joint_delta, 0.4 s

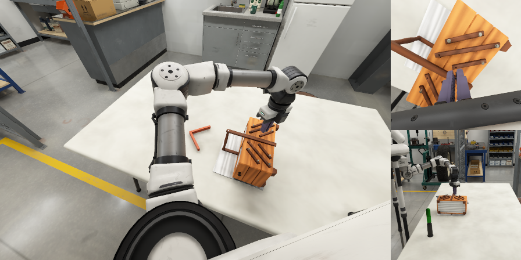R joints 3 106 94 98 75 84 -107, 558 -412 202, 0 0 -100, 12 -99 0, 6. Torso joints 637. Base. Head -16 49. Camera 245 -21 666, 63 -18 -76, -27 -96 0

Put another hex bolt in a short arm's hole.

R500493509502508492500497 B500500500 E500500
